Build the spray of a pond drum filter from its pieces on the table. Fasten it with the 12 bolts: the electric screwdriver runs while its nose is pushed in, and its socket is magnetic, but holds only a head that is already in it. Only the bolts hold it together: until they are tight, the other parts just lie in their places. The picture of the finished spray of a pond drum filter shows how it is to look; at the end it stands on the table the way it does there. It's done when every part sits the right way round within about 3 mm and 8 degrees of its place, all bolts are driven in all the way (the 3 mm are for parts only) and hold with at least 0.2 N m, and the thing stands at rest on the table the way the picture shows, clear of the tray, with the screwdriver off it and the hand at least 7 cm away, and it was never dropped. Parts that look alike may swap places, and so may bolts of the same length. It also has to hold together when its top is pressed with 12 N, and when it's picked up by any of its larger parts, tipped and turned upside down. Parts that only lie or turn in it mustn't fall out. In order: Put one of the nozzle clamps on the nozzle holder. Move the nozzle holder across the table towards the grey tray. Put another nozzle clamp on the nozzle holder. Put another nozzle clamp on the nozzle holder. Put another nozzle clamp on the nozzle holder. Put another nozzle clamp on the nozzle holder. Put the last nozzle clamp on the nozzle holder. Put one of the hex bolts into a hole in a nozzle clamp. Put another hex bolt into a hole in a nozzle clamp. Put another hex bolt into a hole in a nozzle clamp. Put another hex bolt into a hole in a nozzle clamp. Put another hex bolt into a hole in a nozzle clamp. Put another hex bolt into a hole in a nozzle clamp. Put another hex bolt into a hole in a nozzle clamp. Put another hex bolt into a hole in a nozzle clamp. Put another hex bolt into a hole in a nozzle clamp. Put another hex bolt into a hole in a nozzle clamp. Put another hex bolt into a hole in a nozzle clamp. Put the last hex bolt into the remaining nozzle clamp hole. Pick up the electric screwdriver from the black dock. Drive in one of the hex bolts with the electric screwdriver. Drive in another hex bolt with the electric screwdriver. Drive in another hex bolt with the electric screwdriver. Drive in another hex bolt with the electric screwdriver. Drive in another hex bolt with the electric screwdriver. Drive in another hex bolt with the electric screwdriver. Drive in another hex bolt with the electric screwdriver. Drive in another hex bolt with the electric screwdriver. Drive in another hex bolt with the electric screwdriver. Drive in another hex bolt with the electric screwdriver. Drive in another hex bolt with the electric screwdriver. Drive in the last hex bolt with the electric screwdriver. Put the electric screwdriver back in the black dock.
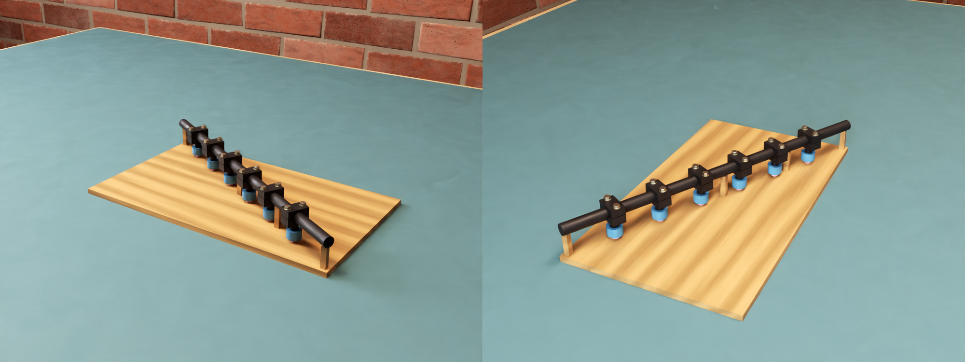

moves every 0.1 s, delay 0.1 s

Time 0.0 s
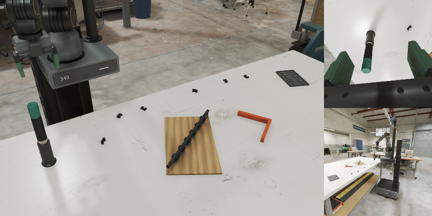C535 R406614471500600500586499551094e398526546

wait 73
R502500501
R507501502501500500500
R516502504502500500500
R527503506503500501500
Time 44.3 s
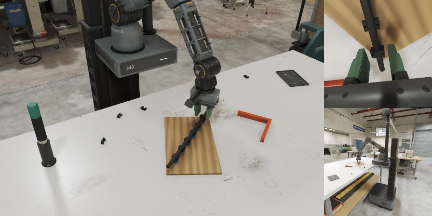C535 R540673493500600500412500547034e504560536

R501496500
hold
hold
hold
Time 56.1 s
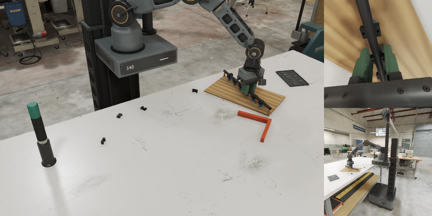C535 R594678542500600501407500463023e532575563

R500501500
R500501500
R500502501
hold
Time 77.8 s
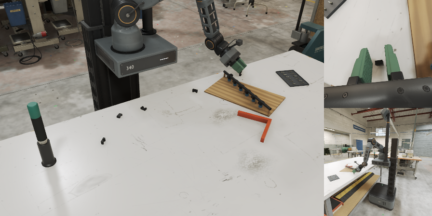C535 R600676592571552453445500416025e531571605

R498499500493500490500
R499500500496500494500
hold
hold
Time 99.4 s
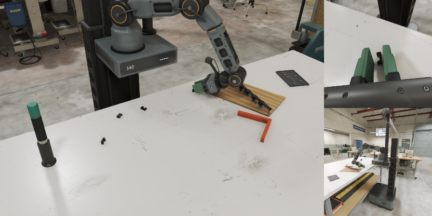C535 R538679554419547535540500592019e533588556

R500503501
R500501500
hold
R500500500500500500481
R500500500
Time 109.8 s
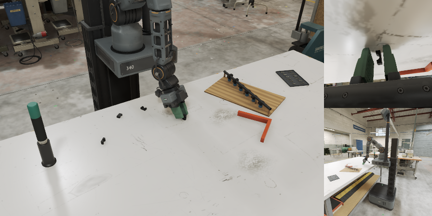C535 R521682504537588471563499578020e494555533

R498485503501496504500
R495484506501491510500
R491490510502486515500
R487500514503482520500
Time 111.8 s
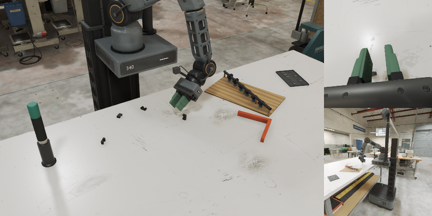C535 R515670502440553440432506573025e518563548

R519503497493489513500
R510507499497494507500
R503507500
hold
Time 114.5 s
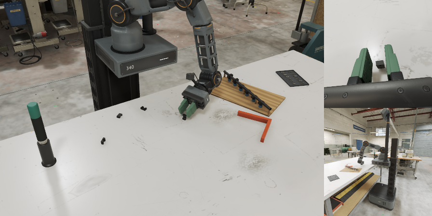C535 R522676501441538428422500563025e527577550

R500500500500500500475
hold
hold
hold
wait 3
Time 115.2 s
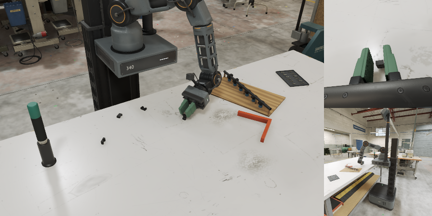C535 R522676501441538428422500563016e527578550

hold
R500499500
R500494500
R500489500
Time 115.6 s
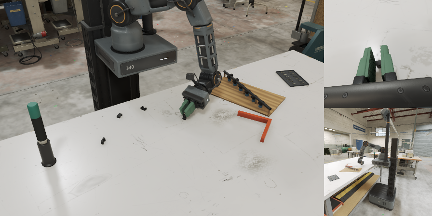C535 R522676501441538428422500563013e527578550

R499487500
R499489500
R500494500
R500498500
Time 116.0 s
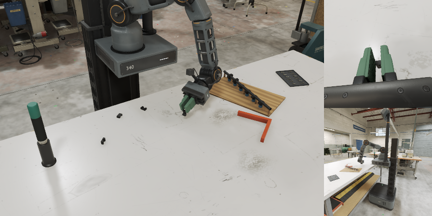C535 R522671501442538428422500563013e525573551

hold
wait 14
R503498502501500499500
R508496506504502496500
R517495512509504492500
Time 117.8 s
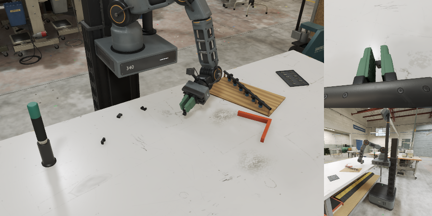C535 R523671501442539429422500563013e525572552

R528495519515507487500
R536495526519509482500
R538497530521509480500
R538499531521509478500
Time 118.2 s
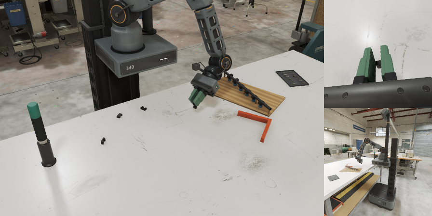C535 R534669509445562444429500570013e523564556

R539501531520510477500
R539501531519510477500
R538502531518510476500
R538502532517510475500
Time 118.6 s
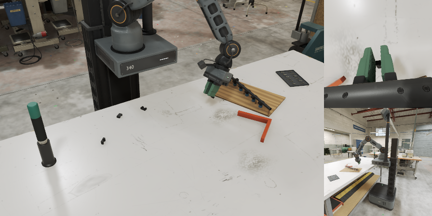C535 R549668521462587470438500579013e520558559

R539502534516510475500
R539503534515509475500
R538505532514509475500
R535505529512508477500
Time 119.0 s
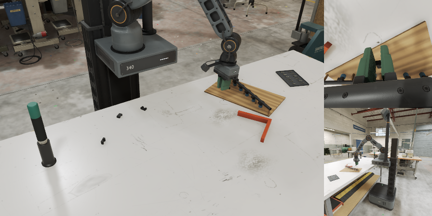C535 R568669538498600499452500588013e519555561

R530505525510507481500
R523505520507505485500
R517504514505504489500
R511504508503503493500
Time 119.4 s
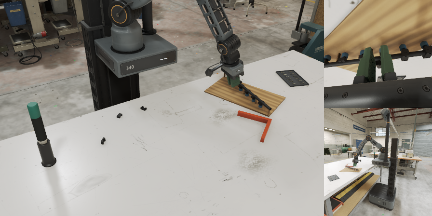C535 R581671549527595512461500592013e520556562

R506504505502502496500
R503503502501501497500
R501502501
hold
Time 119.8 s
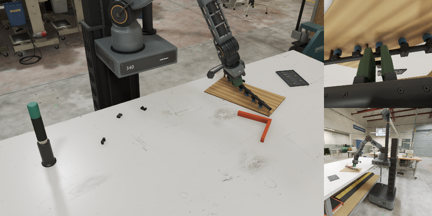C535 R584673551535593514464500593013e522557563

hold
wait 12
R500501500
R499505500
R499508500
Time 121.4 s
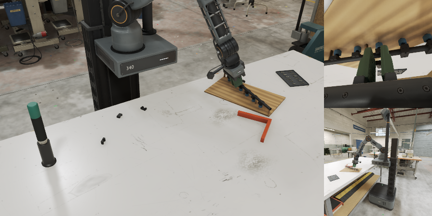C535 R584673551536592514464500593013e522558563

R500507500
R500505500
R500504500
R501503500
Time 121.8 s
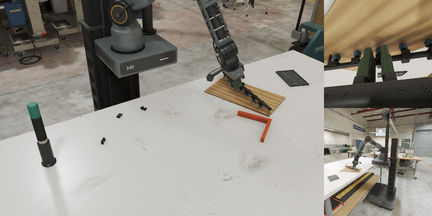C535 R584676551535592514464500593013e523560562

hold
R500502500
hold
R499501500500500500514
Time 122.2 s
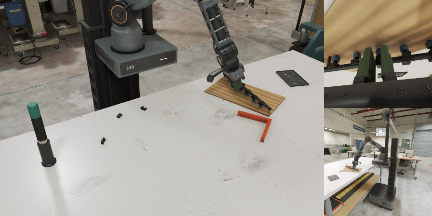C535 R585677551536592514464500593013e523560562

R499501500500500500511
hold
hold
hold
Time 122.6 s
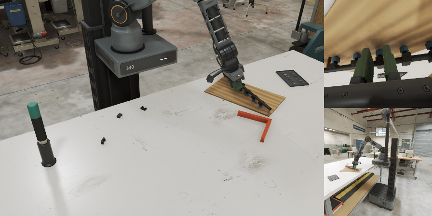C535 R584678551536592514464500593025e524561562

hold
R500498500
R500492501
R500488501
R500488500
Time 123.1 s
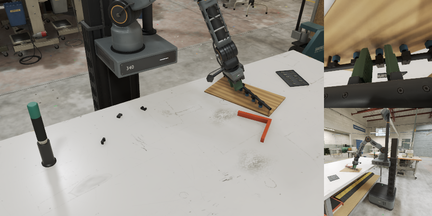C535 R584676552536592514464500593024e523560562

R499492500
R499496500
hold
hold
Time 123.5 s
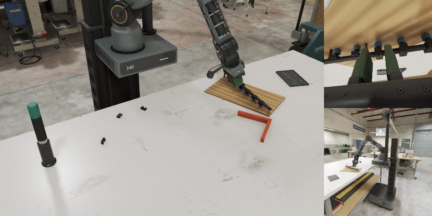C535 R584672552536592514464500593024e521557563

hold
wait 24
R500500500500500501511
R496500497502503501500
R490500494504507501500
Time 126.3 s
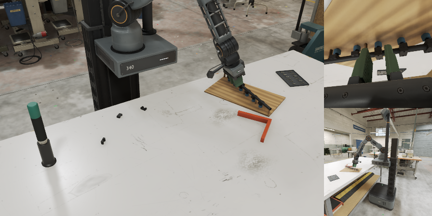C535 R584672552535593514465499593026e521557563

R481500488507514502500
R473500483509520503500
R467501480511523503500
R465501478513525503500
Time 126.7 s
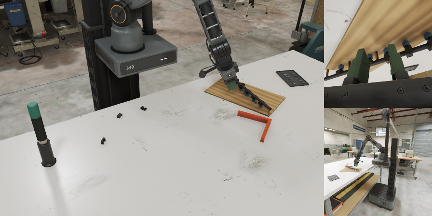C535 R575673546536592516488487598035e518555559

R464501478514526503500
R463501478514526503500
R463502478514526503500
R464503478514526503500
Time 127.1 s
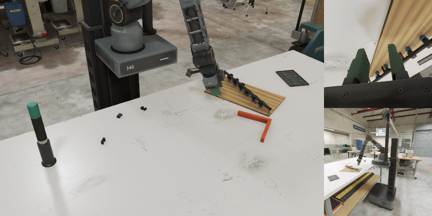C535 R559673536539590521528467590035e510553550

R465503478514525503500
R464502478514525502500
R464502477514526502500
R464501478514525502500
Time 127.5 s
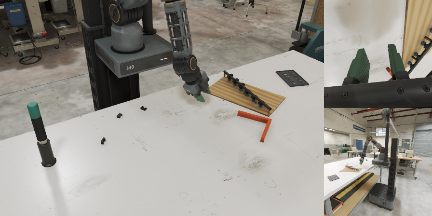C535 R543674526545586523560452564035e501553541

R463501478515525501500
R463500478515525500500
R462501478515525500500
R462501478515524500500
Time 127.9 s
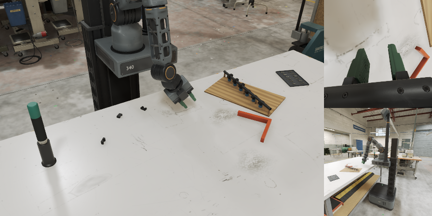C535 R527674516553581524578442524035e490554532

R462501477515524500500
R463502476515525499500
R463502477516524498500
R463502477516524498500
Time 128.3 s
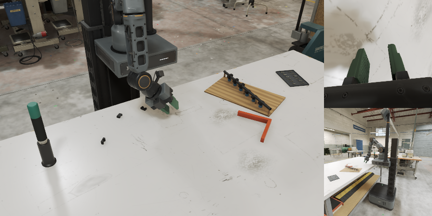C535 R510675505563575520578440480035e475557524

R461501476516524497500
R460501476516524496500
R461501476516523496500
R462501476517523496500
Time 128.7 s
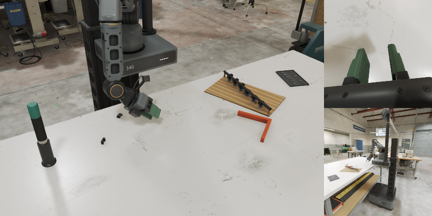C535 R493675495573567513560447440035e460562520

R463501477517523495500
R462501477517523494500
R460501476517523493500
R459501476516523492500
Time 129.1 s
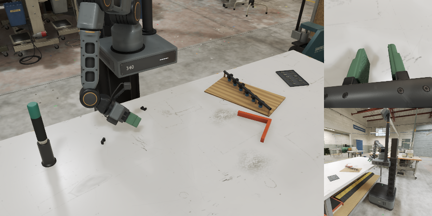C535 R476675484581558503529464412035e446569518

R459502476516523491500
R460502476517522490500
R464502478515520491500
R468502480512517492500
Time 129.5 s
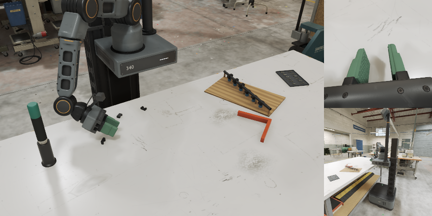C535 R458676473587547488494486401035e433578518

R477501485509512494500
R486501491506508496500
R494500495503504498500
R498500498501502499500
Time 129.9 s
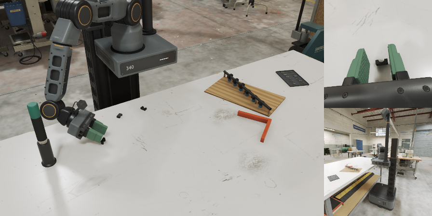C535 R449677468588542479477500403035e427584519

hold
hold
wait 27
R500501500
R501503499500499500500
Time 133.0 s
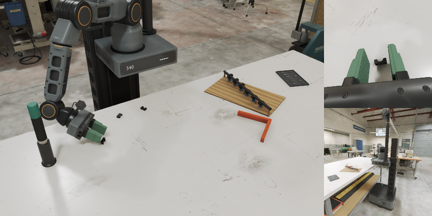C535 R449677467588542478476500403035e426585519

R501505499
R501506499500499500500
R501507500500498500500
R502506500
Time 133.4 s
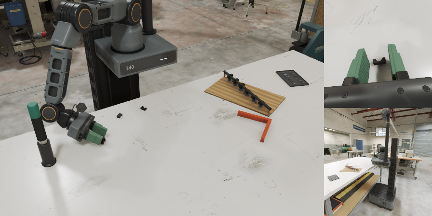C535 R449679467589542480478500403035e426587519

R501504500
hold
R500500500
R500500500499500500465
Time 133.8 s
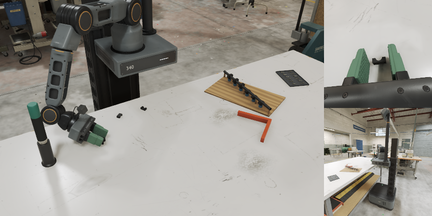C535 R450680467589542481479500402035e426589518

hold
R500500500
hold
hold
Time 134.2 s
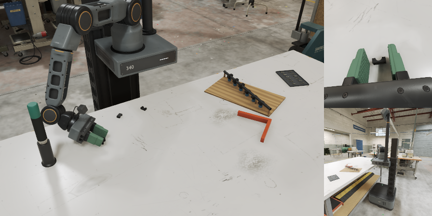C535 R450680467589542480479500402033e426589518

hold
hold
hold
R500499500
R500494500
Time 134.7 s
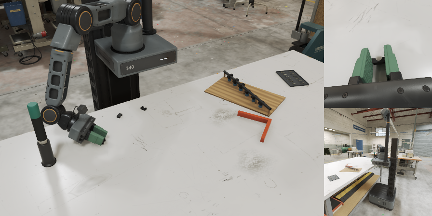C535 R450680467589542480479500402023e426589518

R500489500
R500487500
R501489500
R501494500
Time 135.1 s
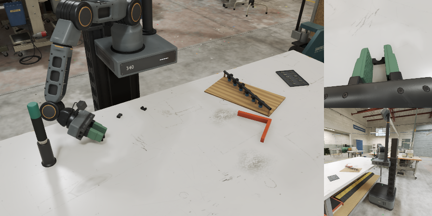C535 R450676467589542480479500402023e427585519

R500498500
hold
hold
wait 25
R504497502499498501500
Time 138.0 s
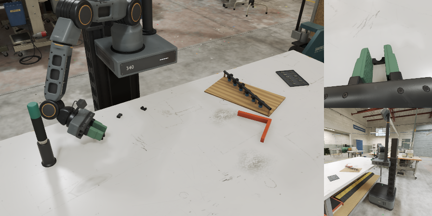C535 R450675467589542480479500402023e427584519

R509494504497496501500
R520492509493491502500
R530492515488485504500
R536494519484480505500
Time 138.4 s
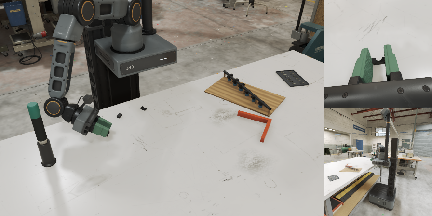C535 R456672470589543486489491401023e429581519

R537495521482477504500
R536496521482477503500
R536497520482477502500
R535497518482477501500
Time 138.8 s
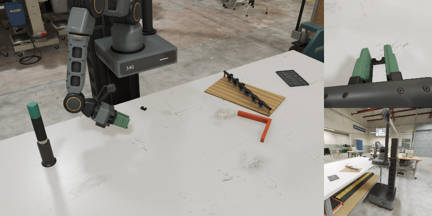C535 R472670479588547504522465409023e439574517

R533498518482477501500
R532498519482477500500
R531499518483477499500
R529499518483476499500
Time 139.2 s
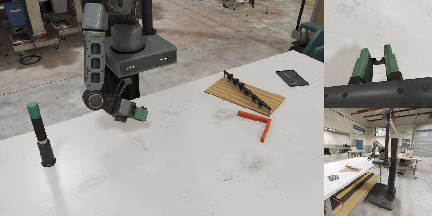C535 R487670488584551521551443435023e450570516

R529499518483476498500
R529498517483477497500
R529498516484477497500
R529499515484476496500
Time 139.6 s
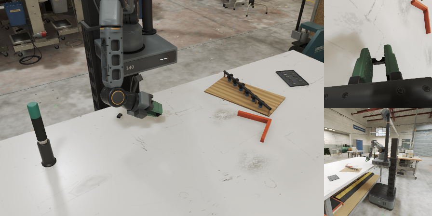C535 R500669495575556535565429474023e461567517

R529500515485476495500
R529500515485476495500
R528499514485476494500
R528499513486476494500
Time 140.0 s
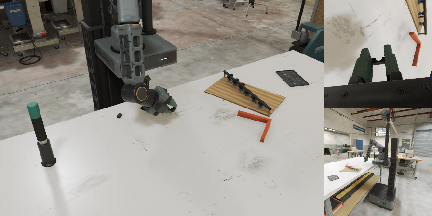C535 R513669502564560548561423516023e472565519

R528500513486476494500
R527500513487476493500
R526499513488476492500
R526500513488475492500
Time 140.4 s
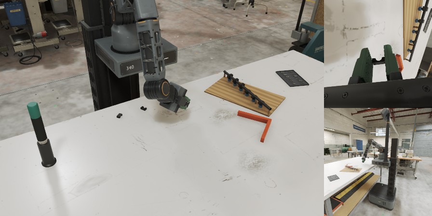C535 R525669508551565556540424551023e483564522

R527501512488475492500
R527501511489475492500
R527501510489475491500
R527502510490475491500
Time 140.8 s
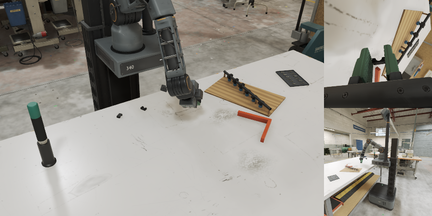C535 R537669514536570561506433574023e494565526

R527501511490475491500
R527500511491475490500
R527500511491475490500
R527500511492474491500
